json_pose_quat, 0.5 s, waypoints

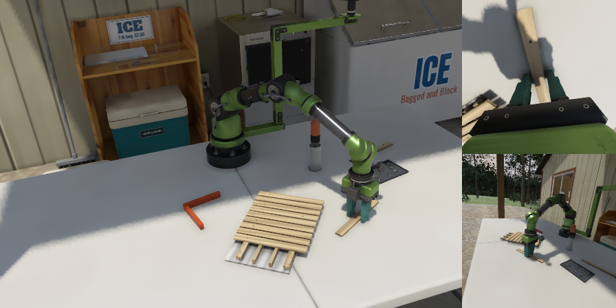R 509 256 773, 0 -1 -100, 87 49 0, 35. Camera 1477 -346 1622, -85 20 -49, 27 96 -8
{"arm": {"position": [0.509, 0.256, 0.773], "rotation": [0.002, 0.503, 0.864, -0.002], "gripper": 0.035}}

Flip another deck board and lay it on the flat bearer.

{"arm": {"position": [0.509, 0.256, 0.776], "rotation": [0.002, 0.499, 0.867, -0.003], "gripper": 0.027}}
